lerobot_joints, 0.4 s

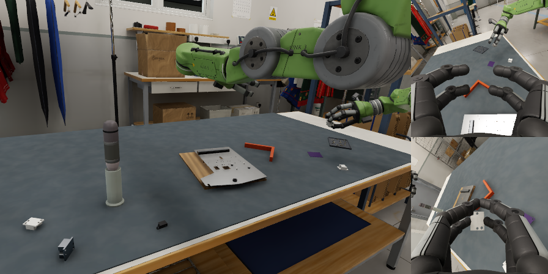R joints 54 -13 74 18 105 -117 73, 487 -372 173, 63 67 -39, 28 -67 -69, 0, tips 18 -4 146, 18 6 146, -18 13 146, -18 -22 146. L joints 4 6 69 17 112 -117 23, 574 -8 305, -1 -95 -31, -95 10 -28, 34, tips 18 27 131, 18 -23 131, -18 -23 131, -18 23 131. Torso joints 755. Base. Camera -121 592 404, 81 -50 -31, -51 -86 6
{"right_j1.pos": 54.0, "right_j2.pos": -12.6, "right_j3.pos": 73.6, "right_j4.pos": 17.8, "right_j5.pos": 104.6, "right_j6.pos": -117.1, "right_j7.pos": 73.4, "right_grip.pos": 0, "right_thumb_x.pos": 18.4, "right_thumb_y.pos": -4.3, "right_thumb_z.pos": 145.6, "right_index_x.pos": 18.4, "right_index_y.pos": 6.3, "right_index_z.pos": 145.7, "right_middle_x.pos": -18.4, "right_middle_y.pos": 13.1, "right_middle_z.pos": 145.9, "right_ring_x.pos": -18.4, "right_ring_y.pos": -22.0, "right_ring_z.pos": 145.9, "left_j1.pos": 4.1, "left_j2.pos": 6.2, "left_j3.pos": 69.5, "left_j4.pos": 16.5, "left_j5.pos": 111.9, "left_j6.pos": -117.1, "left_j7.pos": 22.6, "left_grip.pos": 27, "left_thumb_x.pos": 18.4, "left_thumb_y.pos": 27.2, "left_thumb_z.pos": 130.8, "left_index_x.pos": 18.4, "left_index_y.pos": -22.8, "left_index_z.pos": 130.9, "left_middle_x.pos": -18.4, "left_middle_y.pos": -22.9, "left_middle_z.pos": 130.9, "left_ring_x.pos": -18.4, "left_ring_y.pos": 22.8, "left_ring_z.pos": 130.8, "t1.pos": 754.7, "forward.pos": 0.0, "left.pos": 0.0, "turn_left.pos": 0.0}

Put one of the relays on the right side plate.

{"right_j1.pos": 45.6, "right_j2.pos": -17.4, "right_j3.pos": 78.9, "right_j4.pos": 13.7, "right_j5.pos": 117.7, "right_j6.pos": -112.9, "right_j7.pos": 89.8, "right_grip.pos": 0, "right_thumb_x.pos": 18.4, "right_thumb_y.pos": 7.3, "right_thumb_z.pos": 139.7, "right_index_x.pos": 18.4, "right_index_y.pos": -11.4, "right_index_z.pos": 136.7, "right_middle_x.pos": -18.4, "right_middle_y.pos": -5.3, "right_middle_z.pos": 137.7, "right_ring_x.pos": -18.4, "right_ring_y.pos": -1.5, "right_ring_z.pos": 138.7, "left_j1.pos": -2.5, "left_j2.pos": 12.5, "left_j3.pos": 59.3, "left_j4.pos": 13.3, "left_j5.pos": 124.9, "left_j6.pos": -106.7, "left_j7.pos": 27.1, "left_grip.pos": 23, "left_thumb_x.pos": 18.4, "left_thumb_y.pos": 22.6, "left_thumb_z.pos": 130.9, "left_index_x.pos": 18.4, "left_index_y.pos": -22.6, "left_index_z.pos": 130.2, "left_middle_x.pos": -18.4, "left_middle_y.pos": -22.6, "left_middle_z.pos": 130.2, "left_ring_x.pos": -18.4, "left_ring_y.pos": 22.6, "left_ring_z.pos": 130.1, "t1.pos": 745.0, "forward.pos": 0.0, "left.pos": 0.0, "turn_left.pos": 0.0}
